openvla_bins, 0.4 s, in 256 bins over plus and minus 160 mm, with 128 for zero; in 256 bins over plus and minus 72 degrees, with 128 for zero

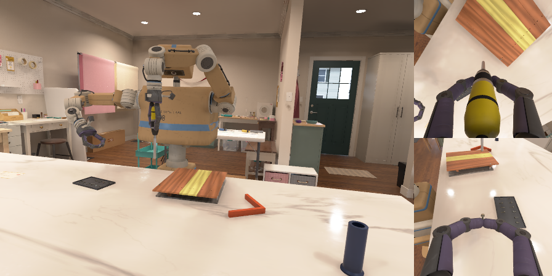R -511 46 1183, 68 68 -29, -50 13 -86, 0, tips 0 -7 130, 0 6 130. L -215 -46 1011, -4 99 16, 52 15 -84, 24, tips 0 21 145, 0 -20 146. Base. Camera 378, 4 -99 -16

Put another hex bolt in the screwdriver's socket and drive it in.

176 146 104 121 126 115 0 128 128 128 128 128 128 127 128 128 128 129 128 19 128 128 128 128 128 128 128 128 128
